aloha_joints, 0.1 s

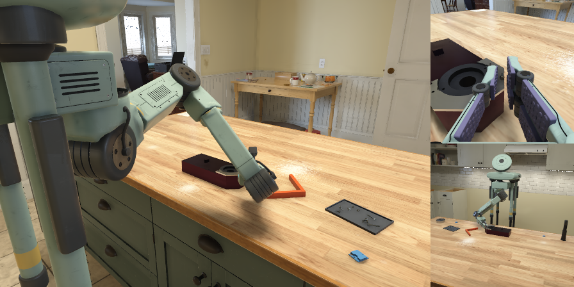R joints -28 105 128 122 144 115 -145, 745 38 827, 69 70 -20, 71 -70 0, 12. Torso joints 620. Base. Camera -4 -515 1222, 69 65 -32, 68 -73 -1
[-0.483, 1.835, 2.240, 2.135, 2.518, 2.013, -2.538, 0.10, 0.620, 0.000, 0.000, 0.000]

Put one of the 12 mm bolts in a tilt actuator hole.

[-0.481, 1.831, 2.244, 2.133, 2.520, 2.013, -2.540, 0.10, 0.620, 0.000, 0.000, 0.000]
